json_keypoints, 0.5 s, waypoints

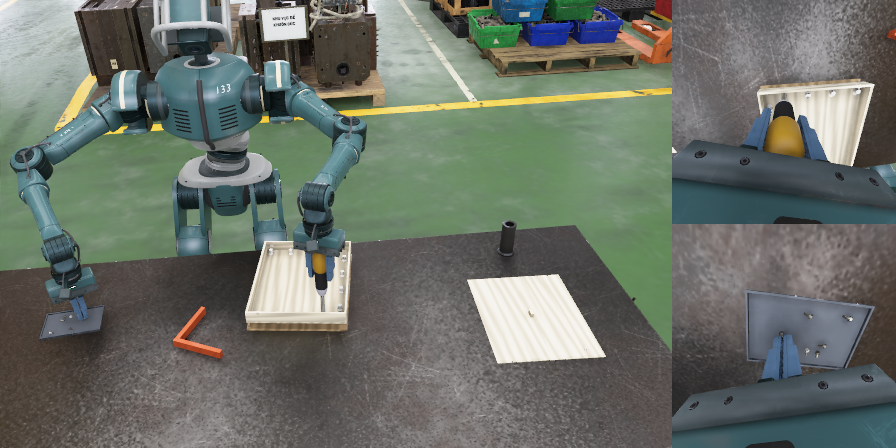R 493 -341 15, 1 0 -100, 46 -89 0, 2. L 601 289 172, 2 -2 -100, -42 -91 1, 36. Base. Camera 1708 281 1035, -84 4 -55, 7 100 -4
{"right": {"points": [492.5, -341.7, 135.1, 488.4, -331.6, 15.1, 498.3, -351.0, 15.1]}, "left": {"points": [598.6, 291.1, 291.7, 589.1, 263.8, 171.9, 612.5, 314.6, 171.5]}, "base": [0.0, 0.0, 0.000]}

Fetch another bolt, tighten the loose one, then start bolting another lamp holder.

{"right": {"points": [494.2, -342.5, 134.0, 489.9, -332.7, 14.1, 499.1, -350.5, 14.0]}, "left": {"points": [599.1, 291.2, 286.0, 596.6, 280.2, 166.1, 605.0, 298.5, 166.0]}, "base": [0.0, 0.1, 0.000]}
